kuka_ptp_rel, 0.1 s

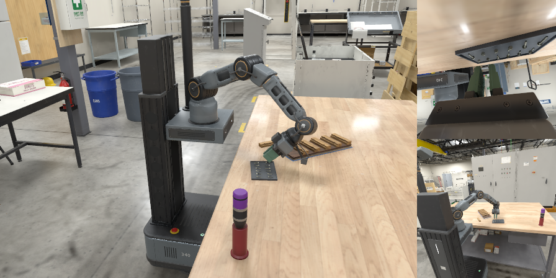R joints 33 59 70 -24 90 153, 405 -318 48, -71 -3 -71, 4 -100 0, 13. Torso joints 432. Base. Camera 471 -1516 616, -23 89 -38, 97 24 -3

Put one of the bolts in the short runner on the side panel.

PTP_REL {A1 0.05, A2 0.38, A3 -0.04, A4 -0.03, A5 -0.33, A6 0.11}
